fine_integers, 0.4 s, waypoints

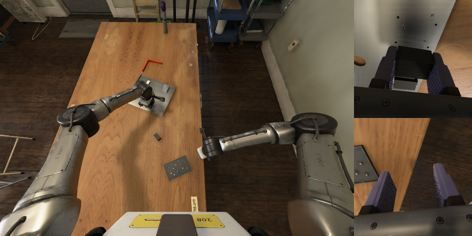R 279 -152 98, -1 -1 -100, 41 -91 0, 56. L 601 186 55, 0 0 -100, -93 38 0, 44. Base. Head 0 69. Camera 216 0 778, 36 0 -93, 0 -100 0
27878,-15186,9776,30671,6569,-141,5608,60100,18619,5461,17540,-26037,-35,4410,0,0,0,19,12000

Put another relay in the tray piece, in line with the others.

27871,-15206,9778,30658,6575,-134,5608,60272,18435,3353,17446,-26109,-29,3425,-1,0,0,27,12000
